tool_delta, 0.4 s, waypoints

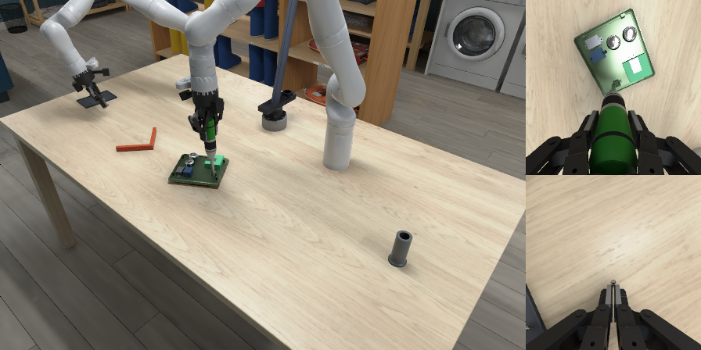R -660 769 1503, 35 94 4, 35 -9 -93, 2. L -165 640 1060, 0 100 1, 57 0 82, 40. Camera 831, 0 61 80, 100 0 0

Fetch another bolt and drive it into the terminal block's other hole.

R533593511490524512498 L499501504501500500490
